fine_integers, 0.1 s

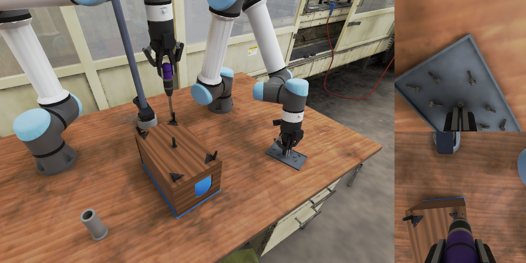R 240 48 1131, 0 1 -100, 0 100 1, 34. L 526 434 790, 20 -4 -98, 21 98 0, 2. Camera 861 -183 1394, -67 38 -64, 50 87 -2
24027,4846,113090,71,-31395,-128,3358,52584,43433,78981,3164,29186,-323,166

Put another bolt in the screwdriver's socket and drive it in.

24025,4845,113581,71,-31390,-115,2381,52583,43424,78889,3162,29184,-326,0
